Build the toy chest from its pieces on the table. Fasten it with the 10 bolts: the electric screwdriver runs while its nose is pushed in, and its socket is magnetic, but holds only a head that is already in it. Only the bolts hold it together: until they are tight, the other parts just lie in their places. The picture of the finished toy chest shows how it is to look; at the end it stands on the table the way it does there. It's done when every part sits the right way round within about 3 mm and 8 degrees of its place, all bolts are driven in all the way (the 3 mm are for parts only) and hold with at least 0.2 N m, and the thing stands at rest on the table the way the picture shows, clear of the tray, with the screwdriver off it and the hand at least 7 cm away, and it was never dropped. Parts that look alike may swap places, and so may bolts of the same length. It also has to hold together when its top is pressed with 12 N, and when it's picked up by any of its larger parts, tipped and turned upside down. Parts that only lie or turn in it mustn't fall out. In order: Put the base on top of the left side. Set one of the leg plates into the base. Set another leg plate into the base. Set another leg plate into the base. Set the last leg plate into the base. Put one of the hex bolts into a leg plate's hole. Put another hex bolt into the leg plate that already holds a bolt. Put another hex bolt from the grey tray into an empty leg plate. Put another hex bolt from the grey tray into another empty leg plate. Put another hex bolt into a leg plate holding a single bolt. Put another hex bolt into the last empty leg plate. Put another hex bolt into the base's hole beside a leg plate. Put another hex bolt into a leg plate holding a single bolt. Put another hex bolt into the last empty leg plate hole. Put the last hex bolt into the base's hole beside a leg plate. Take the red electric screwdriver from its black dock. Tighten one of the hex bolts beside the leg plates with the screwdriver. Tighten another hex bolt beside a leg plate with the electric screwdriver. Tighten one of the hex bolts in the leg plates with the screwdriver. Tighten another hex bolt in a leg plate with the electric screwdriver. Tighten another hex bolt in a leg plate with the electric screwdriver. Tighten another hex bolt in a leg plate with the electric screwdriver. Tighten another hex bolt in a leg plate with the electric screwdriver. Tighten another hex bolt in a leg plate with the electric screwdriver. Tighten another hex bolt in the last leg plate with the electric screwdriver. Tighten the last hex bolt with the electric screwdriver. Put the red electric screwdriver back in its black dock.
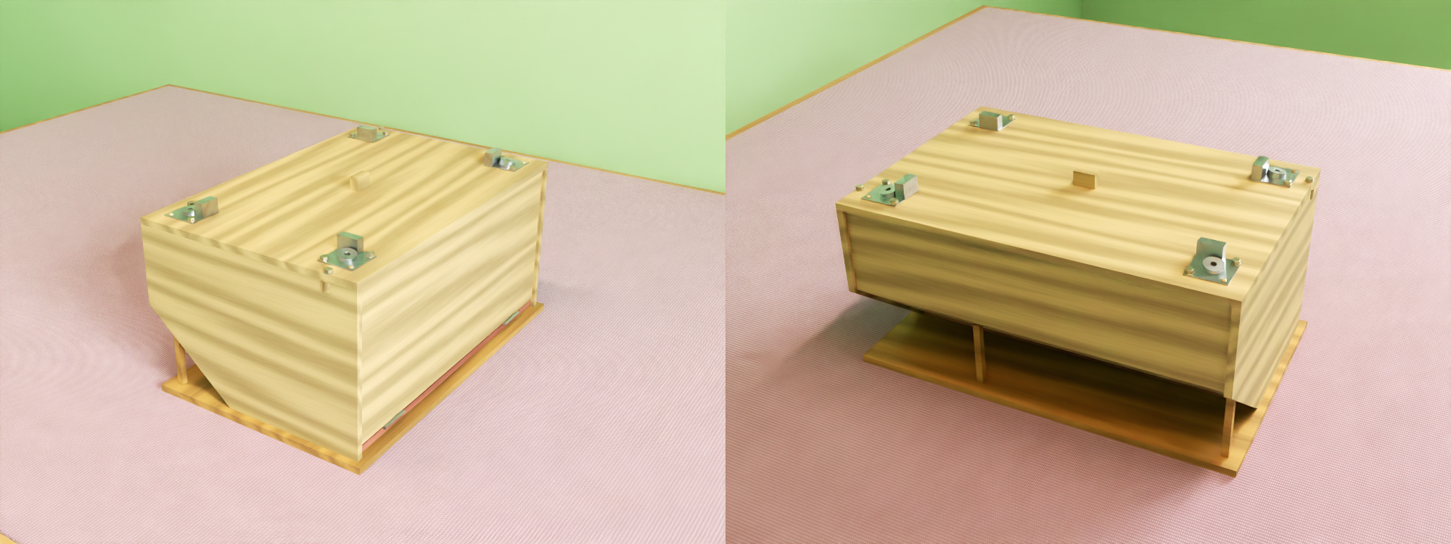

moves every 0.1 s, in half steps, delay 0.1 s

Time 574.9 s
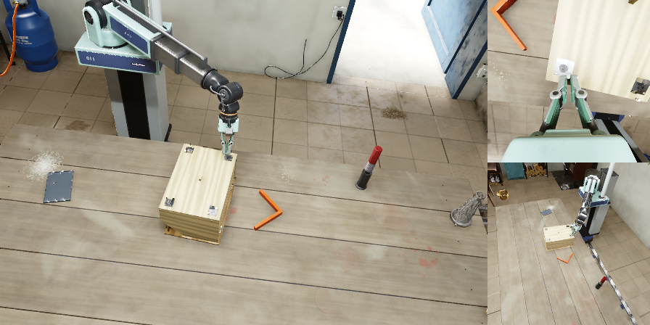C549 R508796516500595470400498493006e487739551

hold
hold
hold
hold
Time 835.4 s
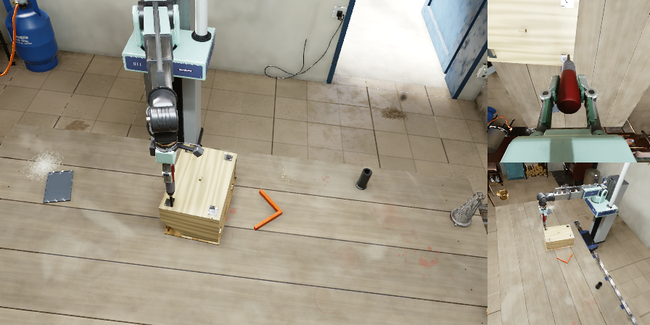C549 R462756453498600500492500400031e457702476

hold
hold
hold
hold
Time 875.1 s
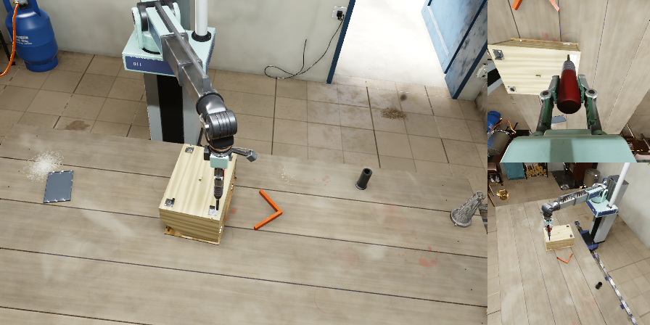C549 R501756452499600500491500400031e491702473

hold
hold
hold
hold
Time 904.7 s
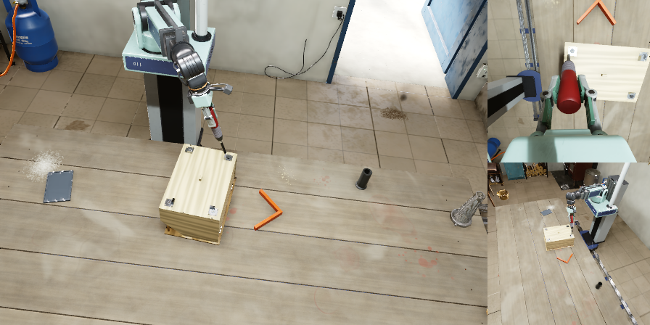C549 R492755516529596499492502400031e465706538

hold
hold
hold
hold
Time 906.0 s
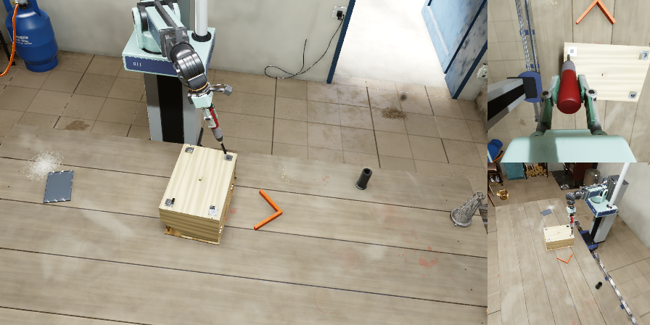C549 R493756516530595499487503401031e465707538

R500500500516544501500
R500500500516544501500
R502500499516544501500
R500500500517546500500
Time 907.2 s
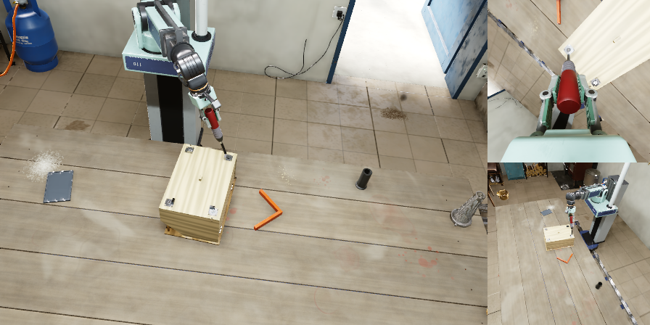C549 R494756515530595500422525442031e465707538

R500500500513538501500
R500498500510524500500
R503496500504512502500
R511492502502502506500
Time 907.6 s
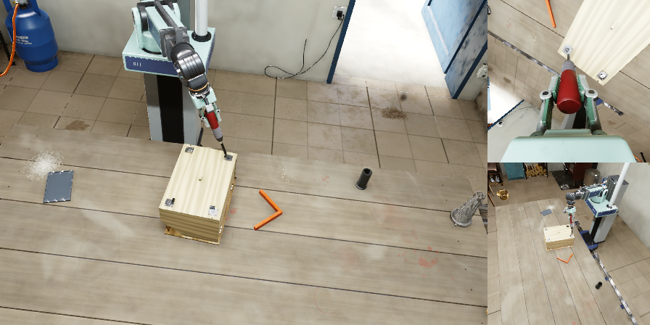C549 R494756514531595500411529464031e465706538

R523490501500500514500
R539488499500500524500
R550488498502500530500
R558488498503500535500
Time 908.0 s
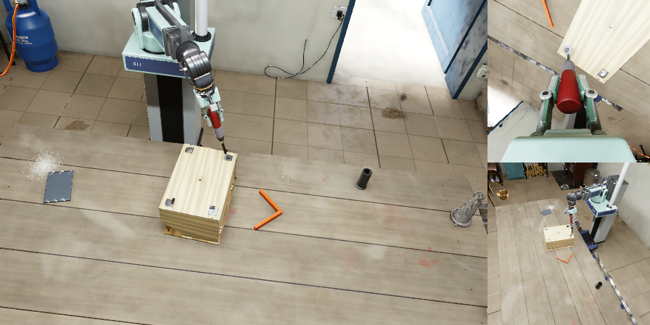C549 R497755514524597500409522464031e471705537

R555490498502500533500
R546492499501500526500
R532496500502500516500
R517500500
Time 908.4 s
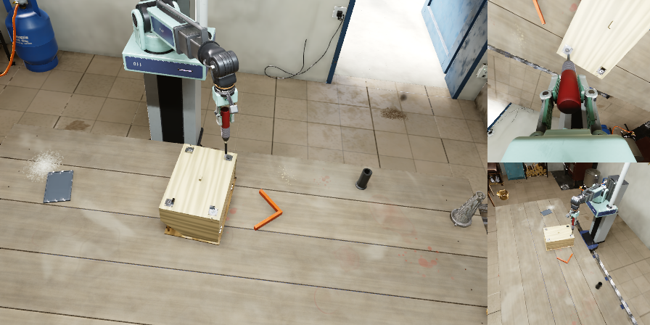C549 R506753514502600501407503465031e491701535

R507502500
R503502500
R500502500
hold
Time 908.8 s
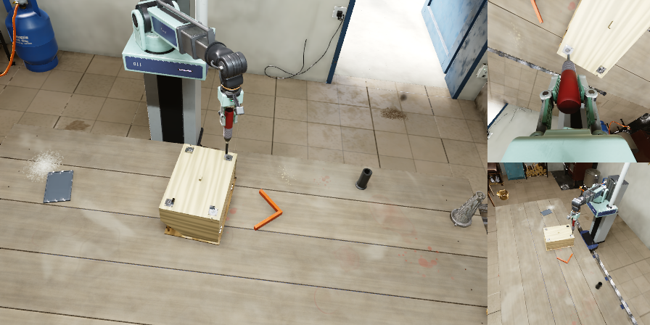C549 R508754514500600502406501465031e493702534

hold
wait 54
R500504500
R500508500
R500510500
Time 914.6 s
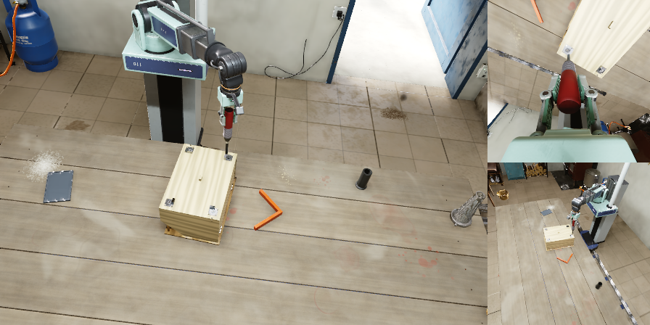C549 R508754514500600502407501465031e492702534

R500512500
hold
hold
hold
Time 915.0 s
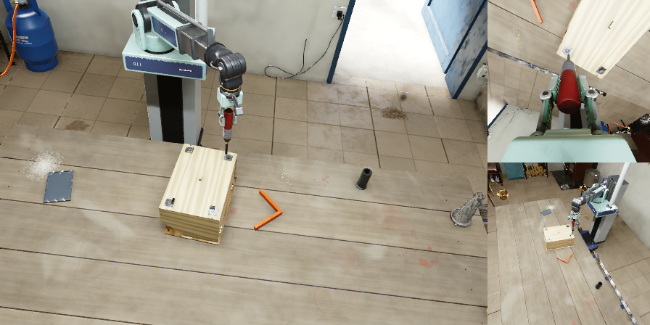C549 R507755514500600501407501465031e492702534

hold
hold
R500508500
hold
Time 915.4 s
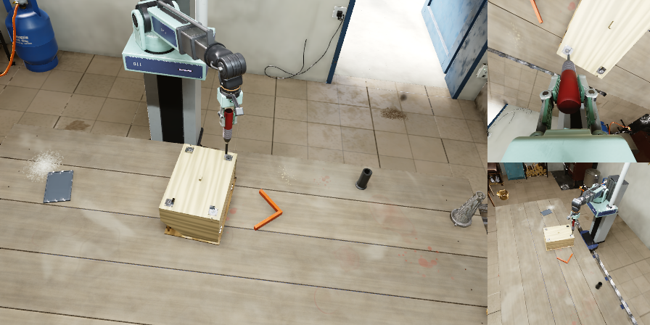C549 R507755514500600502407501465031e492703534

R503508500
R502508499
R502508499
hold
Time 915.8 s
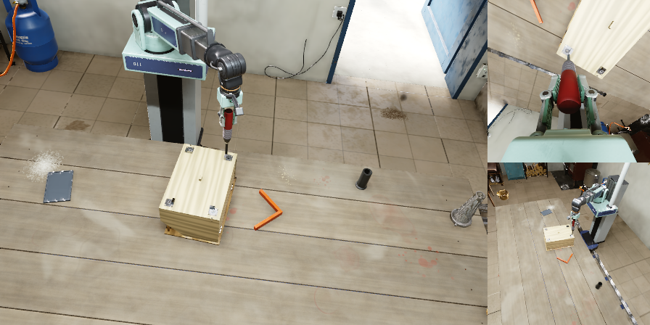C549 R507755514500600501407501464031e492703534

R500508500
hold
hold
R501508502
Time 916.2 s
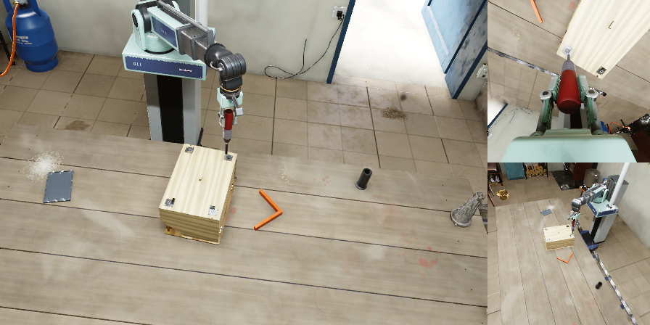C549 R507755514500600502407501464031e492703534

hold
R501508502
hold
R500508500
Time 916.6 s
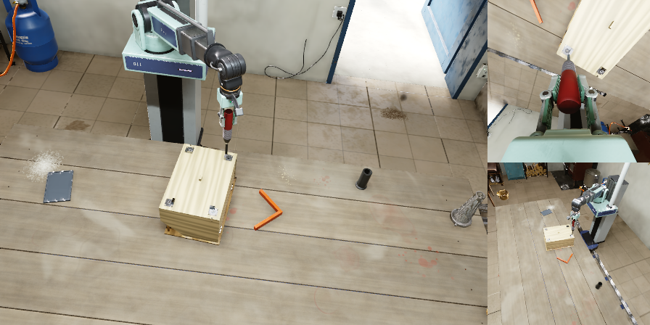C549 R507756514500600501407501464031e492703534

hold
hold
hold
hold
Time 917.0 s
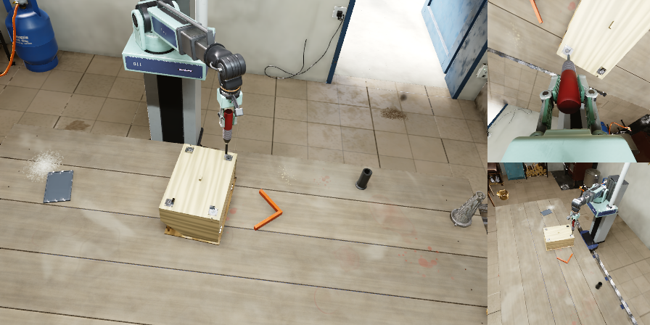C549 R507756514501600502407501464031e492703534

R501508502
hold
hold
R500508500
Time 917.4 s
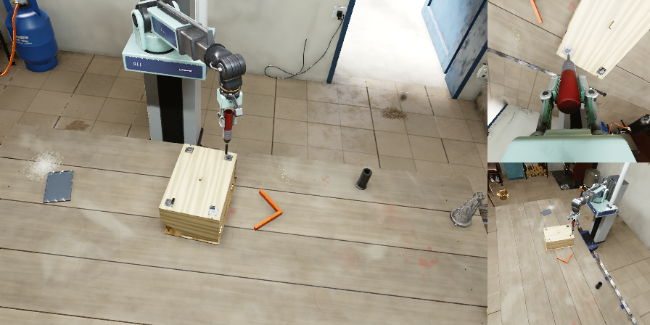C549 R507756514501600501407501464031e492703534

hold
R500510500
hold
R503508500
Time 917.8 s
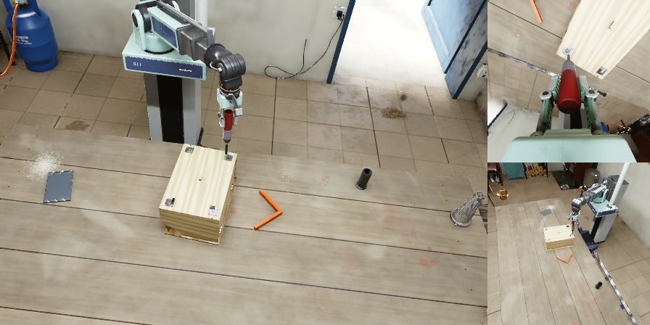C549 R507756514501600501407501464031e492704534

hold
hold
R501508502
hold
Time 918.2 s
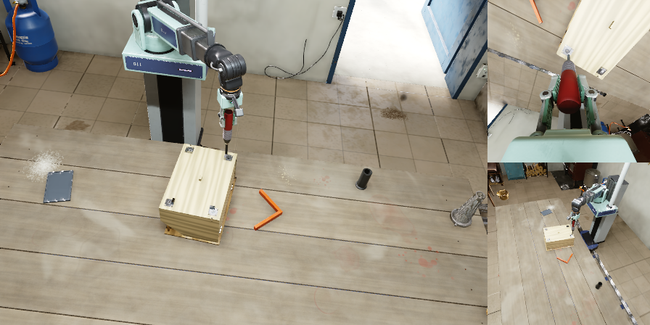C549 R507756514500600501407501464031e492704535

hold
hold
hold
hold
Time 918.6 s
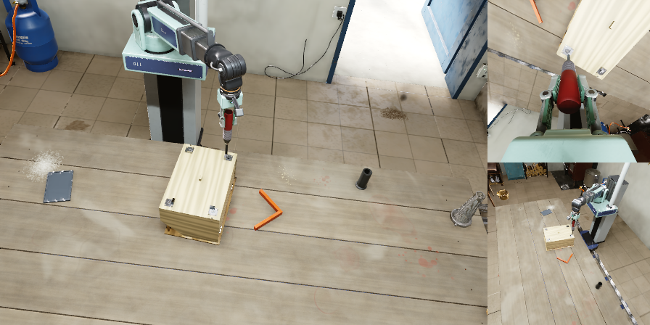C549 R507756514500600501407501464031e492704535

hold
hold
hold
hold
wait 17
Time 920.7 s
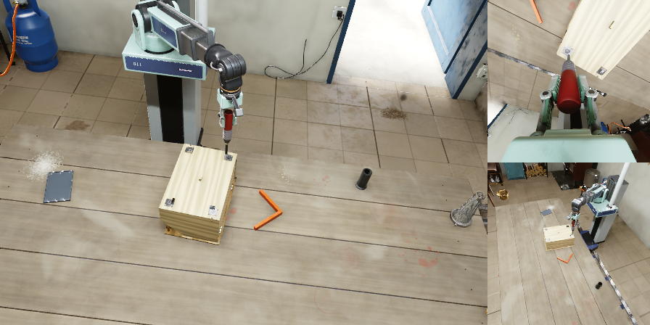C549 R507756514500600501407501464031e492704535

hold
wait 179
R503502500
R508484501
R524468503
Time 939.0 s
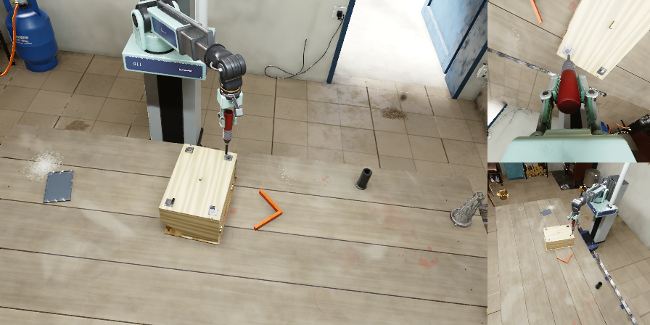C549 R507756514501600501407501465031e492704534

R557460504500498497500
R592458505500496497500
R618466504500496500500
R634476505500496500500
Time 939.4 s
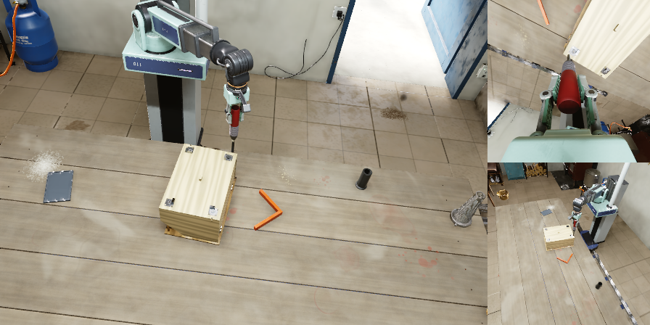C549 R515751514501600502407502464031e499699534

R641482508500496500500
R639486509500494500500
R641490508502494499500
R641494505502494499500
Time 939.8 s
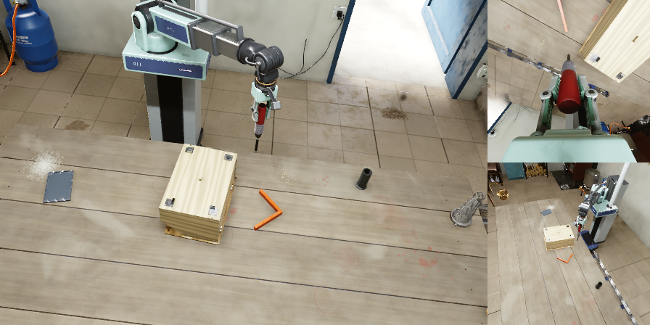C549 R541747515500600502408501461031e525695533

R640496503500494497500
R640498503
R638498504499496498500
R638500504500496500500
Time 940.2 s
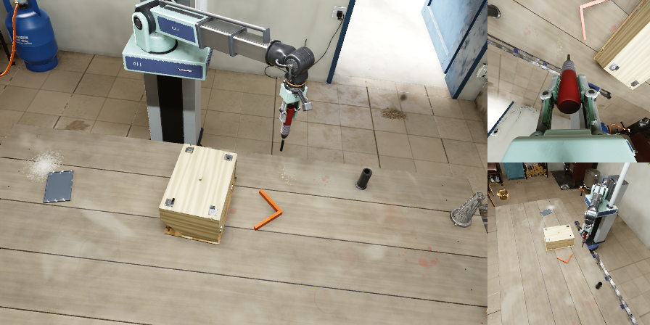C549 R565747515501600502409502458031e547694531

R638502504500494500500
R639504502500494500500
R639506499500494500500
R639510499
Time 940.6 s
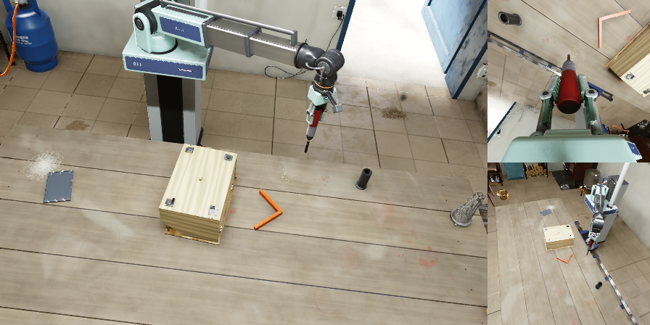C549 R588748516500600502411501455031e569695530

R637512503500496497500
R635514507500494497500
R633512508
R634514505500494500500
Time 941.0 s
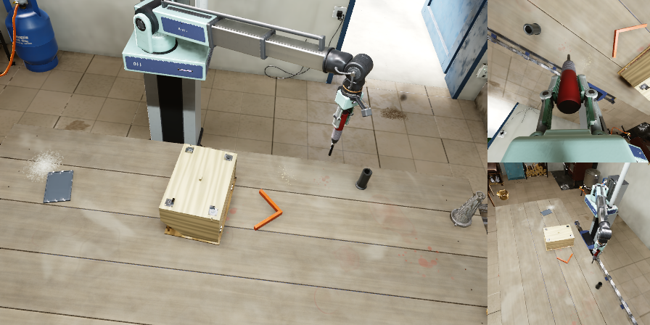C549 R609750516501600502412502453031e586696529

R633518503500494500500
R631524505
R628534504500496500500
R620550506499496498500
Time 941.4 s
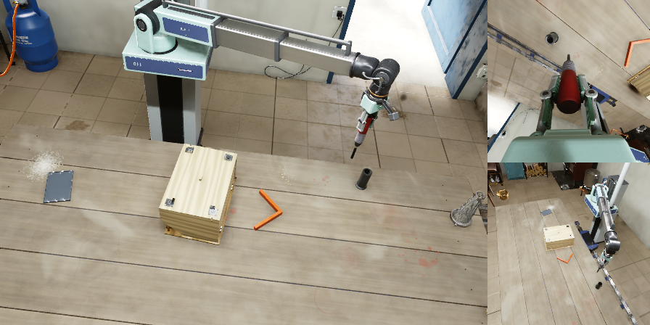C549 R631753516501600502413502450031e608698528

R596576503
R564600503
R532620504
R511624502
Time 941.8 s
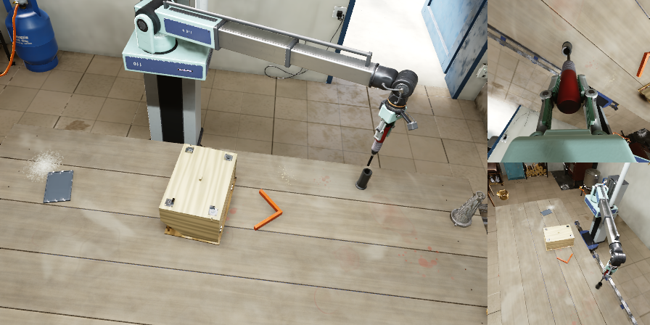C549 R650767517501600502414502449031e625713529

R500616500
R498598497
R498572497
R500550500
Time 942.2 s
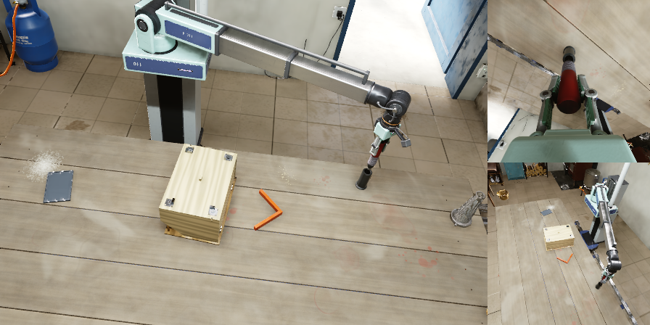C549 R650787517501600502414502449031e625730528

R500530500
R501518502
R501510502
R501506502501500502500
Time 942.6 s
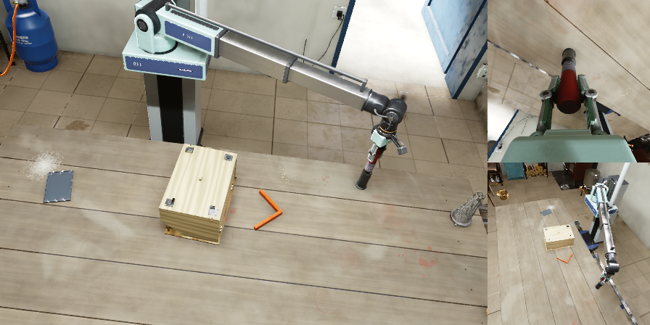C549 R650792517501600502414502449031e626734528

hold
hold
hold
hold
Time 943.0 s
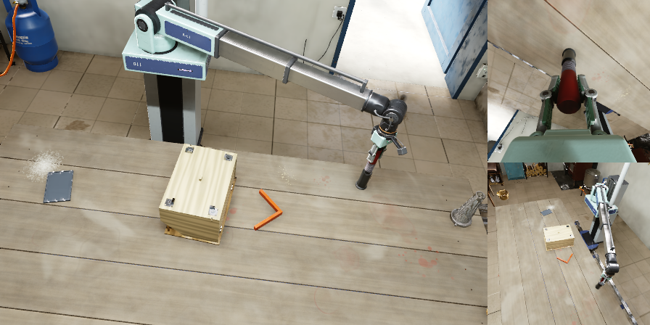C549 R651793517501600502414501449031e626734528

hold
hold
R498502501500500500500
hold
R498504501500500500525
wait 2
R500504500
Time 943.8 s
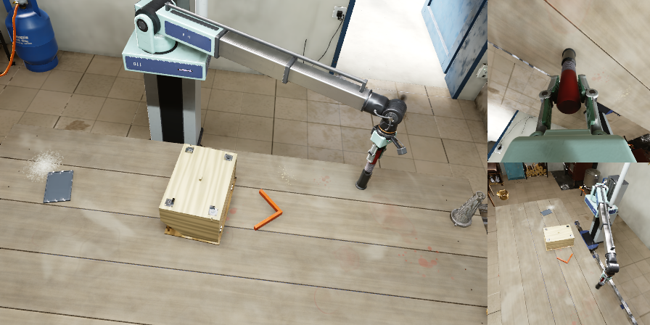C549 R650793517501600501414502449044e626734529

hold
hold
R500490500
R500468500
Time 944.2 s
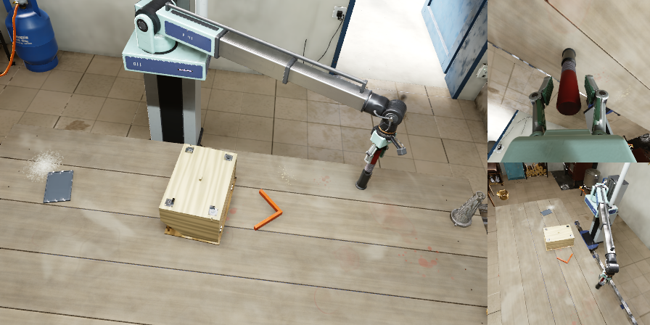C549 R650793517501600502414501449056e626735529

R500440500
R500414500
R498404501
R499406498
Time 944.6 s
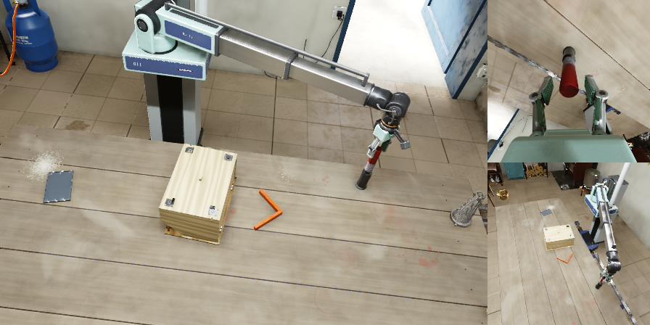C549 R650781517501600502414502449056e626723529

R499428498
R499458498
hold
hold
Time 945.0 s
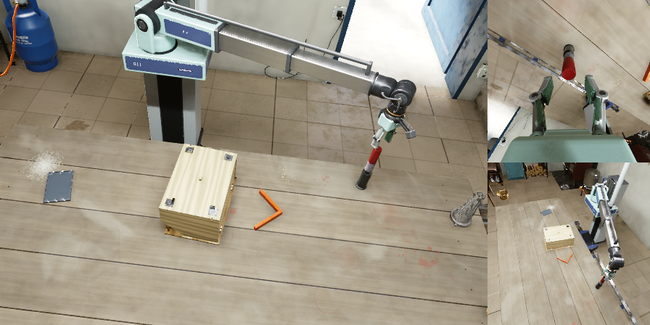C549 R650772517501600502414502449056e626715528

hold
hold
hold
hold
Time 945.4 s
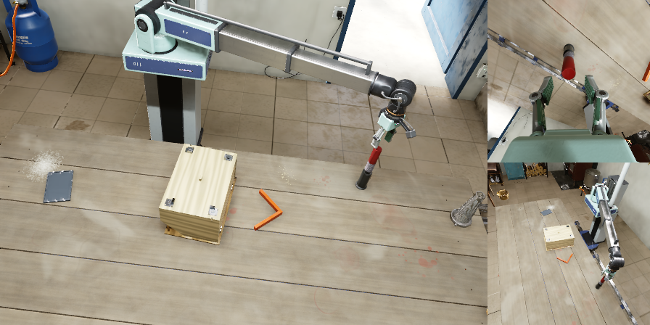C549 R650772517501600502414501449056e626715528

hold
hold
hold
hold
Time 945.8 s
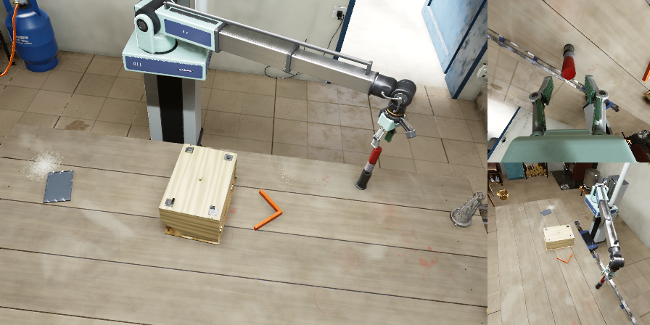C549 R650772517501600502414501449056e626715528

done
